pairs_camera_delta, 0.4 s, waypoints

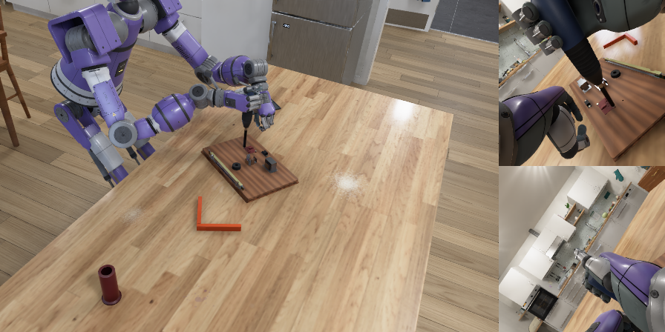R 49 -253 1495, 89 -29 36, 46 55 -69, 0, tips 66 95 80, 22 41 80, 5 39 78, -11 36 76. L 40 -140 1622, -8 78 62, -43 -59 69, 2, tips 18 -35 107, 18 -59 108, 6 -44 74, -10 -40 66. Base. Camera 1717, 8 -78 -62

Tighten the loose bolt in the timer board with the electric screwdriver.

R: position x=-1 y=-1 z=+1 rotation rx=-0.2 ry=-0.1 rz=+0.2 thumb thumb_x=-2 thumb_y=+1 thumb_z=+0 index index_x=+1 index_y=+1 index_z=-5 middle middle_x=+0 middle_y=+2 middle_z=-6 ring ring_x=+0 ring_y=+1 ring_z=-4 | L: position x=+0 y=+0 z=+0 thumb thumb_x=+0 thumb_y=+0 thumb_z=+0 index index_x=+0 index_y=+0 index_z=+0 middle middle_x=+0 middle_y=+0 middle_z=+0 ring ring_x=+0 ring_y=+0 ring_z=+0 | base forward=+0 left=+0 turn_left=+0.0
